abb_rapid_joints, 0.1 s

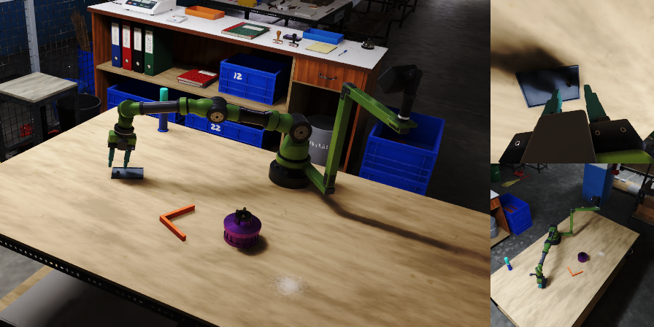R joints 10 74 -21 26 -132 -86 100, 634 -162 38, 17 -2 -99, 98 -10 17, 44. Camera 853 1462 948, -36 -80 -47, -93 36 10
MoveAbsJ [10.2,74.4,-21.4,26.0,-132.2,-85.5,100.4], vmax, fine, tool0;
g_MoveTo 43.8;

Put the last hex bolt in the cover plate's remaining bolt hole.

MoveAbsJ [9.8,74.0,-21.7,27.9,-132.3,-84.2,99.6], vmax, fine, tool0;
g_MoveTo 37.7;
